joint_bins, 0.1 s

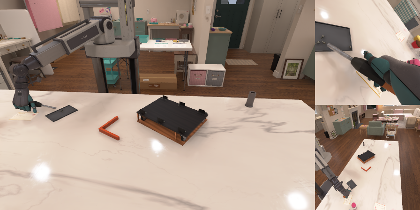R joints 28 74 148 8 -60 -43, 614 -279 27, -35 -14 -93, 92 15 -37, 0, tips 65 96 79, 21 41 86, 5 33 78, -11 31 73, -28 39 72. Torso joints 685. Base. Camera 1411 545 573, -85 -8 -52, -9 100 -1

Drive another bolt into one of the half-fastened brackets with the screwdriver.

129 128 124 127 128 135 0 128 128 128 128 128 128 128 128 128 128 128 128 128 128 128 128 128 128 128
